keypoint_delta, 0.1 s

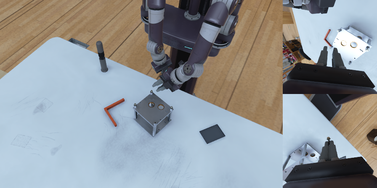R 131 934 795, 31 95 2, 87 -29 40, 4. L 72 840 642, -60 78 20, 64 61 -47, 19. Base. Camera 1863, 0 81 58, 100 0 0

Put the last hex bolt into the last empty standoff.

R484489500513496498508496483 L498505503493497498495496498 B500500500
